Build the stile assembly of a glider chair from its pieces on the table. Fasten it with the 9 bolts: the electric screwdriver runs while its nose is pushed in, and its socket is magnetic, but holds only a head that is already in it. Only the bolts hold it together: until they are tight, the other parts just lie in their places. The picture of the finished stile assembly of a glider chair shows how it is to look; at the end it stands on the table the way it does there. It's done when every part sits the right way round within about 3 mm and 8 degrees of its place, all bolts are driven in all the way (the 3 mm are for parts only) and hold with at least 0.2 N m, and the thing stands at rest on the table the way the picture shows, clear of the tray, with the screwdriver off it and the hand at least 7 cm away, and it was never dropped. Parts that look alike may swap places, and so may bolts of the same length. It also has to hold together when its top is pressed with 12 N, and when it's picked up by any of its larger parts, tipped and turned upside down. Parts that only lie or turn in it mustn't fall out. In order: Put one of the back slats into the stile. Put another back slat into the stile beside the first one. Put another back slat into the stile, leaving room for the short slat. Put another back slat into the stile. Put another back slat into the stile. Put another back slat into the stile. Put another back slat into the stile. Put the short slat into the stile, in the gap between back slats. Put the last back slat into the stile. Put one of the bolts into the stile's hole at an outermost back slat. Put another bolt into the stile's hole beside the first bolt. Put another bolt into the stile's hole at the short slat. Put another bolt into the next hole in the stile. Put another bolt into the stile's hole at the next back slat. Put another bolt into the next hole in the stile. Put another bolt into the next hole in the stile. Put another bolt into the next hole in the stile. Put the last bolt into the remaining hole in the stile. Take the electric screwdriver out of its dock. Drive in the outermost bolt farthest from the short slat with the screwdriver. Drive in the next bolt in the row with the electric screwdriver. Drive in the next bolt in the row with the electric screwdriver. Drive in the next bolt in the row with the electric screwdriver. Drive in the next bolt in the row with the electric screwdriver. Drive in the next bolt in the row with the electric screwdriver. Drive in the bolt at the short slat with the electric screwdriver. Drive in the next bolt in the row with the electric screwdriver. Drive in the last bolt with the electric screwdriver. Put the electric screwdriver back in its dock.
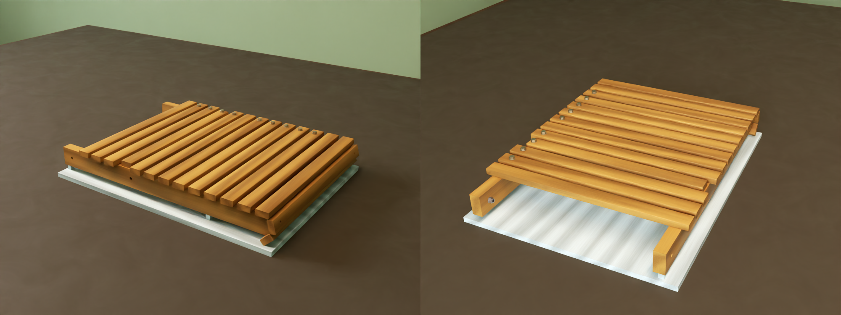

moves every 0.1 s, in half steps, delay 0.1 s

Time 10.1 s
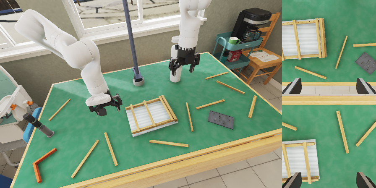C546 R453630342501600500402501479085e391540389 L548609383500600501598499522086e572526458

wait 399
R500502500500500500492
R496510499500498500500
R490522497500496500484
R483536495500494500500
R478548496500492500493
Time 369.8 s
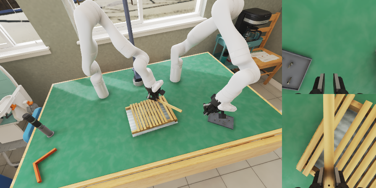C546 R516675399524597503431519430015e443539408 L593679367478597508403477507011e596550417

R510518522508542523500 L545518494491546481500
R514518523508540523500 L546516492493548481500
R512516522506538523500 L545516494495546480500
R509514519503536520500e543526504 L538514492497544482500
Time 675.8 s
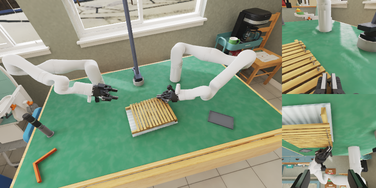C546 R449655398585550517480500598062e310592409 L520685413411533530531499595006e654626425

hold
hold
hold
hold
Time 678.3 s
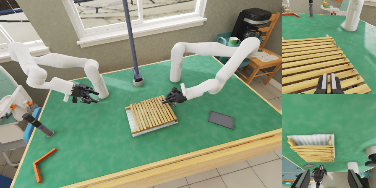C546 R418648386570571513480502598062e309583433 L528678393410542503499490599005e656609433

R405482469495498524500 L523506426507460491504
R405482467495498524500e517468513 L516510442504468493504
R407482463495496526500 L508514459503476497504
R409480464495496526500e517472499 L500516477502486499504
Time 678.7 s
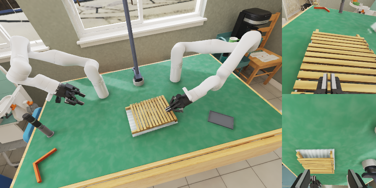C546 R398644380558581511478503598062e311577438 L533679377415549480470485594005e655602434

R408478465495498524500 L499516489
R406476465495498524500 L495510495
R406474465495498526500e519474493 L497508497
R404476466495498526500 L498504499
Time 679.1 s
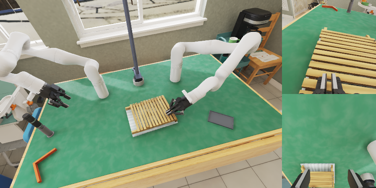C546 R378639372544590508476503597062e315571439 L533682373417550475464485592008e654603432

R404478466495498524500 L499502502500498500503
R404478466495498524500e515482485 L500500500500498500503
R406478465495498526500 L500500500500500500503
R406478465495498526500 L501500498500500500497
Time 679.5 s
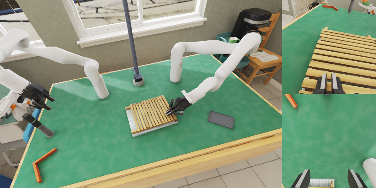C546 R358635366529596505475503597062e317568437 L532683374417549475463485592010e654604432

R406478465495496526500e512488479 L500500500
R408478465495498524500
R416480468496498522500
R427484473496498520500
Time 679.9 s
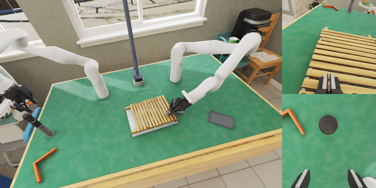C546 R339630359513599502473502596062e319565433 L532683373417550475463485592003e654604432

R440488477498498516500e504496485
R459492484499498512500
R474494490497500510500
R487498494498500506500
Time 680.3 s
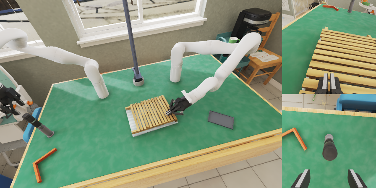C546 R326627354502600500471501596062e321564430 L532683373417550475463485592003e654604432

hold
hold
hold
hold
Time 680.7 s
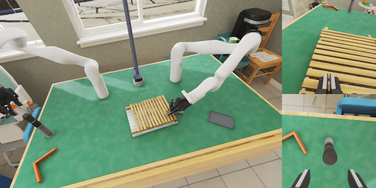C546 R324627353500600499471500596062e321564430 L532683373417550475463485592003e654604432

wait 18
R498506499
R498514499
R498526501
R499534504
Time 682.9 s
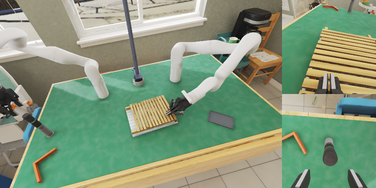C546 R324628353500600500471500596062e321564430 L532683373417550475463485592003e654604432

R497542503e483522508
R497546503
R498546501
R498544501
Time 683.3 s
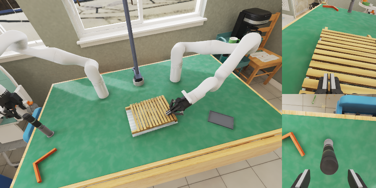C546 R324636354500600500471500596062e318568431 L532683373417549475463485592003e654604432

R499540502
R502534501
R502528501e489516501
R500520500
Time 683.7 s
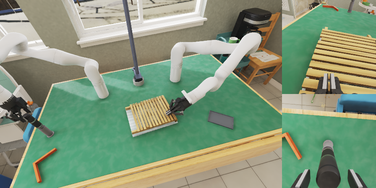C546 R324645354500600500471500596062e315571432 L532683373417550475463485592003e654604432

R501514498
R500510500
R500508500
hold
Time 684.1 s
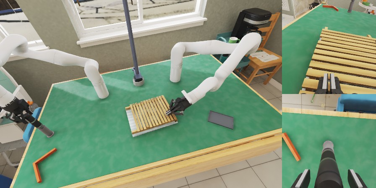C546 R324649354500600500472500596062e314573432 L532683373417550475463485592003e654604432

R500500500
R500498500500500500460
R500498500500500500460
R500500500500500500460
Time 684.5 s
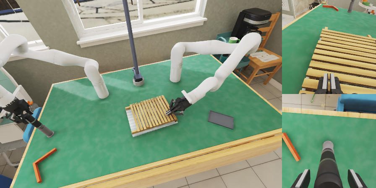C546 R324649354500600500472500596059e314573432 L532683373417549475463485592003e654604432

R500500500500500500460
R499500502500500500490
R499500502500500500490
R500500500502500501490
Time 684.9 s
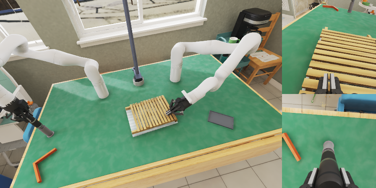C546 R324649354500600499471501596036e314573432 L532683373417549475463485592003e654604432

R500500500502500501500
hold
hold
hold
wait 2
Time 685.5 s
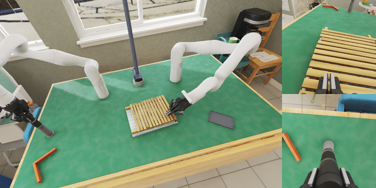C546 R324649354500600499471501596036e314573432 L532683373417549475463485592003e654604432

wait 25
R500492500 L500502500
R500482500 L500506500
R500468500 L498510499
R501454498e509486496 L498510499
R501442498 L500508500
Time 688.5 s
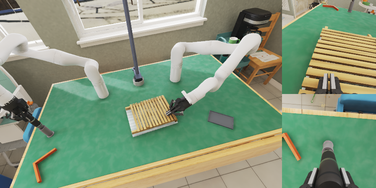C546 R324646354500600500471500596036e315572432 L532684373417550475463485592003e655605432

R500434500
R500430500 L500502500
R500430500
R502430499
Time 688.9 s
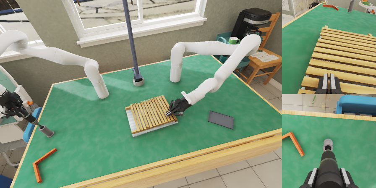C546 R324633354500600499471501596036e319566431 L532685373417549475463485592003e655606432

R506434500500498500500
R515442504500492500500e533462501
R531452509500486500500
R548462516499478502500e533462516
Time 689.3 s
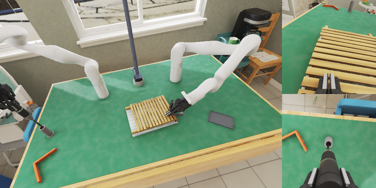C546 R325620354501600499469501595036e324560430 L532685373417549475463485592003e655606432

R561476519499472502500e537460525
R578488524500466500500
R590496528501460498500
R593502531502456499500
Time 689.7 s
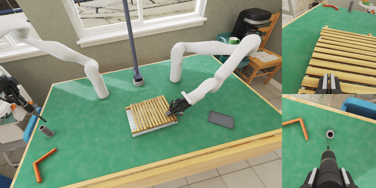C546 R338615358500600499451501587036e331552435 L532685373417549475463485592003e655606432

R595504531501456498500
R595504531500456500500e504496507
R595504533500456500500
R598502530502456499500
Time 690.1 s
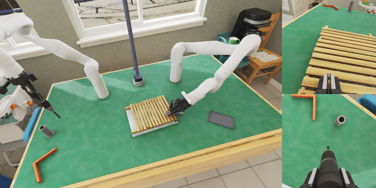C546 R358616365500600499426500567036e334550439 L532685373417549475463485592003e655606432

R599502530502456499500
R599500530501456498500e506496479
R597502532501456498500
R598502530501456498500
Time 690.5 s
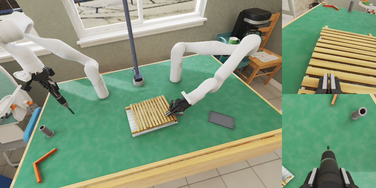C546 R378617371500600499408500540036e336548436 L532685373417549475463485592003e655606432

R601504527501454498500
R599502526501454498500e524490451
R598502528501456498500e523494440
R598502530501456498500e526496432
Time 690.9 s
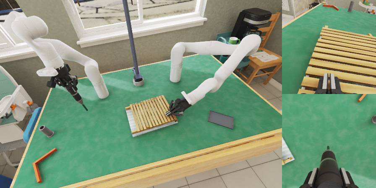C546 R399618377500600499400500508036e340546428 L532685373417549475463485592003e655606432

R596504529500456500500
R596502529500456500500
R598502530501456498500
R596504529501456498500e562484445
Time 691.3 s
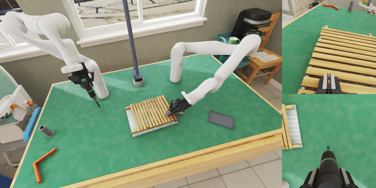C546 R420619383500600500403500476036e348543416 L532685373417549475463485592003e655606432

R596506527501456498500
R598504530500456500500
R599502530501456498500
R599502532499456498500
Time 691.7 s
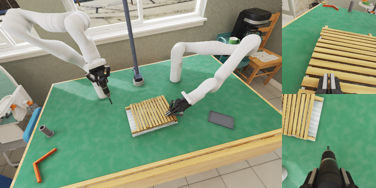C546 R440621390500600500416500447036e363539405 L532685373417549475463485592003e655606432

R597502532499456498500
R595500533501456498500e589498459
R595498531501456498500
R596502529501456498500
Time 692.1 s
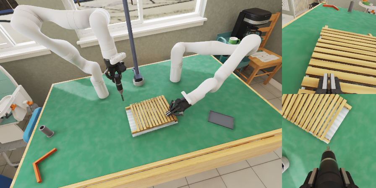C546 R460622397500600501437500422036e382537397 L532685373417549475463485592003e655606432

R596506527499456498500e599516453
R597508526499456498500
R599506526501456498500
R598504528501456498500
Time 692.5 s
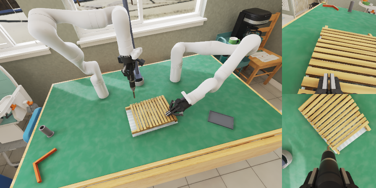C546 R480623403500600501465500406036e404540387 L532685373417549475463485592003e655606432

R600504529501456498500
R599504530499456498500
R598506528499458498500
R590508528501460498500
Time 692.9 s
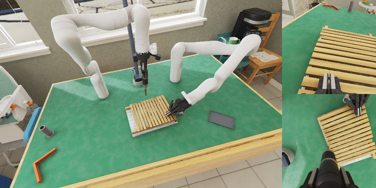C546 R501625409499600501497501400036e428547382 L532685373417549475463485592003e655606432

R578514524501466498500
R563520520501474498500
R546522513499480498500
R527522506499488498500
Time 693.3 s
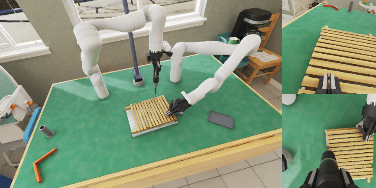C546 R518628415500600501522501403036e446555383 L532685373417549475463485592003e655606432

R512520501501494498500
R504516499
R501510498
hold
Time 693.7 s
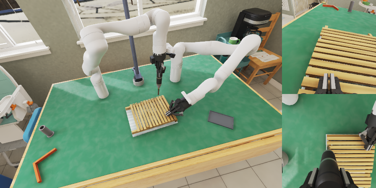C546 R522633415500600501529501404036e450558383 L532685373417549475463485592003e655606432

hold
hold
hold
hold
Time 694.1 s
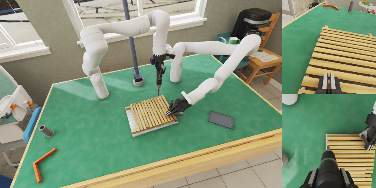C546 R521633415500600501528501404036e450558382 L532685373417549475463485592003e655606432

hold
R500498500
hold
hold
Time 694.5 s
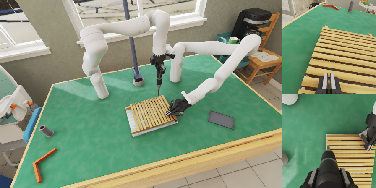C546 R521633415500600501528501404036e450558382 L532685373417549475463485592003e655606432

hold
hold
hold
hold
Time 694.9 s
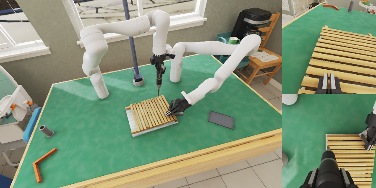C546 R521633415500600501528501404036e450558382 L532685373417549475463485592003e655606432

hold
hold
hold
hold
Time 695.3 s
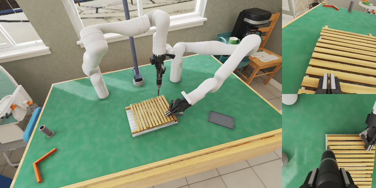C546 R521633415500600501528501404036e450558382 L532685373417549475463485592003e655606432

hold
hold
hold
hold
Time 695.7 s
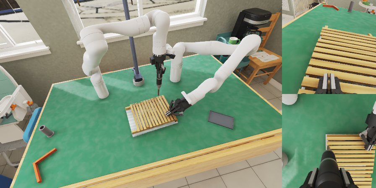C546 R521633415500600501528501404036e450558382 L532685373417549475463485592003e655606432

hold
hold
hold
hold
hold
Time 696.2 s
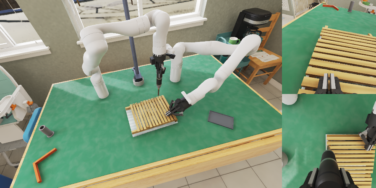C546 R521633415500600501528501404036e450558382 L532685373417549475463485592003e655606432

hold
hold
hold
hold
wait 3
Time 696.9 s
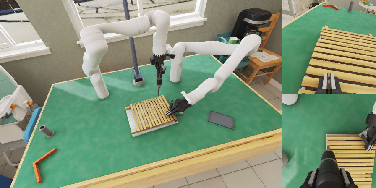C546 R521633415500600501528501404036e450558382 L532685373417549475463485592003e655606432

hold
hold
hold
hold
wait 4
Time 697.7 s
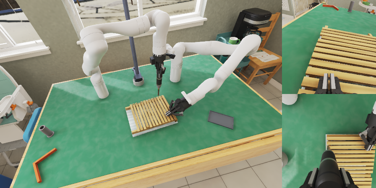C546 R521633415500600501528501404036e450558382 L532685373417549475463485592003e655606432

hold
hold
hold
hold
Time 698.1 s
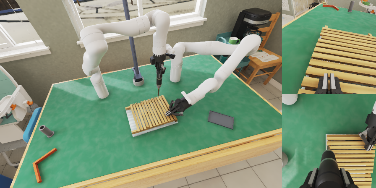C546 R521633415500600501528501404036e450558382 L532685373417549475463485592003e655606432

hold
hold
hold
hold
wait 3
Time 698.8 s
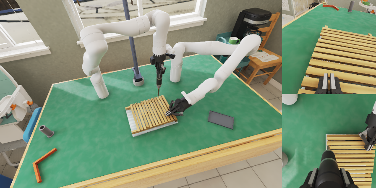C546 R521633415500600501528501404036e450558382 L532685373417549475463485592003e655606432

hold
hold
hold
hold
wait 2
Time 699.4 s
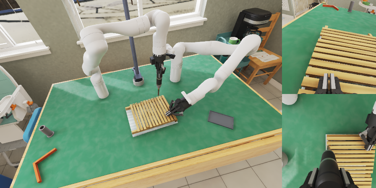C546 R521633415500600501528501404036e450558382 L532685373417549475463485592003e655606432

hold
hold
hold
hold
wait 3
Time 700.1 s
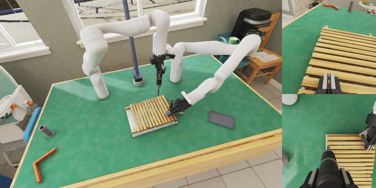C546 R521633415500600501528501404036e450558382 L532685373417549475463485592003e655606432

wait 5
R499498498
R497500495
R494500492
R492502491
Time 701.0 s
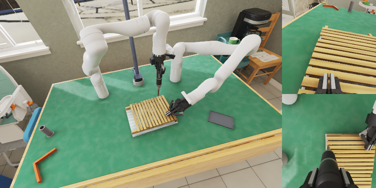C546 R521634415500600501528501404036e450558382 L532685373417549475463485592003e655606432

R492504491
R495506495
R497506497
R498508499
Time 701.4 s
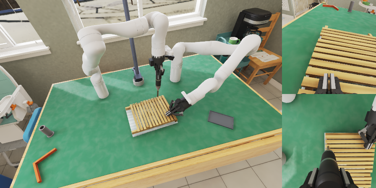C546 R520635413501600501528501404036e448558381 L532685373417549475463485592003e655606432

R500506500
R500504500
R500502500
R500504500
